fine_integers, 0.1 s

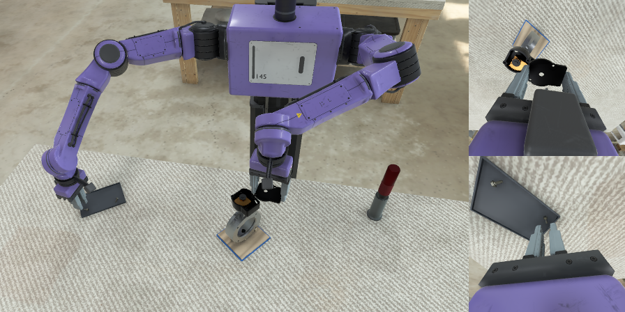R 464 -622 40, -1 -5 -100, 98 -18 -1, 16. L 522 -9 250, 0 1 -100, 23 97 0, 68. Camera 1136 -5 1008, -69 -10 -72, -12 99 -3
46397,-62240,3953,23856,19943,-711,1570,52219,-874,25040,-3696,-31189,-80,6826

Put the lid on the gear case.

46434,-62218,3938,23855,19951,-703,1570,52020,-4418,25385,-8132,-30416,-26,5827
